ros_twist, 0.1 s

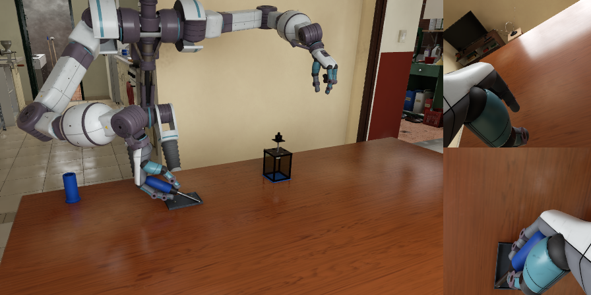R 683 -82 50, 33 76 -56, -30 -47 -83, 17, tips 21 38 153, 33 75 154, 9 74 155. L 476 647 295, 0 0 -100, -98 -18 0, 19, tips 21 -31 153, 23 -85 155, 8 -54 93. Base. Camera 1620 -302 522, -87 36 -33, 39 92 0

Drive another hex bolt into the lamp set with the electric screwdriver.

right_twist: {linear: {x: -0.002, y: -0.008, z: -0.001}, angular: {x: -0.21, y: -0.52, z: 0.26}}
right_gripper: {position: 0.002}
right_thumb: {thumb_x: 0.000, thumb_y: 0.000, thumb_z: 0.000}
right_index: {index_x: 0.000, index_y: 0.000, index_z: 0.000}
right_middle: {middle_x: 0.000, middle_y: 0.000, middle_z: 0.000}
left_twist: {linear: {x: 0.000, y: 0.000, z: 0.000}, angular: {x: 0.00, y: 0.00, z: 0.00}}
left_gripper: {position: 0.018}
left_thumb: {thumb_x: 0.000, thumb_y: 0.000, thumb_z: 0.000}
left_index: {index_x: 0.000, index_y: 0.000, index_z: 0.000}
left_middle: {middle_x: 0.000, middle_y: 0.000, middle_z: 0.000}
cmd_vel: {linear: {x: 0.000, y: 0.000}, angular: {z: 0.00}}
